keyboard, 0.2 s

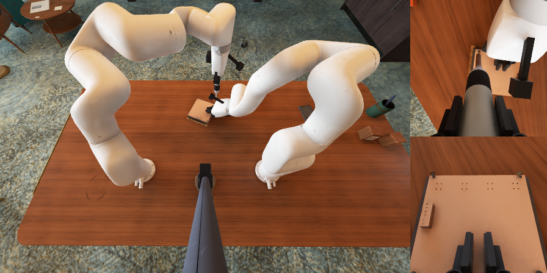R 30 729 512, -70 64 31, 40 0 92, 10. L 62 528 566, 0 100 0, -27 0 -96, 31. Camera 786, 0 91 42, 100 0 0

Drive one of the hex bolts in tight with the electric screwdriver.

L> x31
